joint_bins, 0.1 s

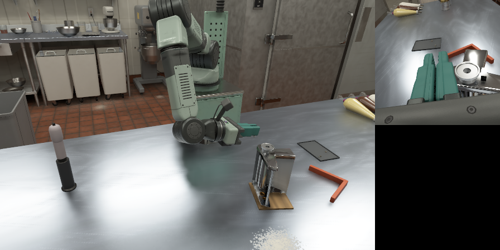R joints 43 57 19 107 49 78 23, 397 -23 222, -3 98 -17, 100 3 0, 6. Camera 975 -466 579, -84 32 -44, 35 94 1

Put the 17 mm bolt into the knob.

125 130 129 123 129 128 131 0
